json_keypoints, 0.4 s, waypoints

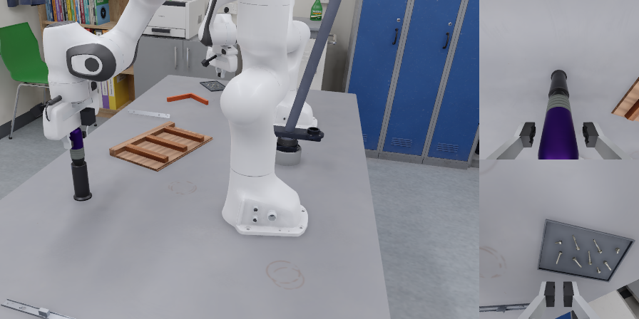R 391 -708 71, 0 0 -100, 77 -63 0, 9. L 513 395 173, -1 0 -100, 0 -100 0, 56. Camera -71 1325 632, 15 -89 -44, -98 -19 5
{"right": {"points": [390.7, -707.9, 190.6, 379.8, -698.2, 70.6, 402.7, -716.8, 70.6]}, "left": {"points": [513.6, 394.8, 293.0, 512.6, 357.0, 173.0, 512.6, 432.6, 173.0]}}

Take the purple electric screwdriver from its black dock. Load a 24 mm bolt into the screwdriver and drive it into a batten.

{"right": {"points": [388.1, -707.7, 172.6, 380.1, -695.2, 52.6, 396.8, -719.9, 52.6]}, "left": {"points": [513.4, 395.7, 293.5, 512.2, 357.9, 173.5, 512.5, 433.5, 173.5]}}
